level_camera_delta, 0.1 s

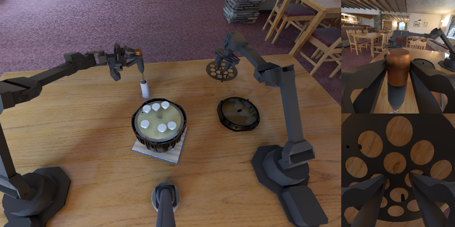R 298 592 747, 0 100 0, -61 0 79, 34. L -137 407 612, 97 7 24, 24 -3 -97, 30. Head -6 54. Camera 659, 0 81 59, 100 0 0

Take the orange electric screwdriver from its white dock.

R471482488501470500498 L495459491501501500495
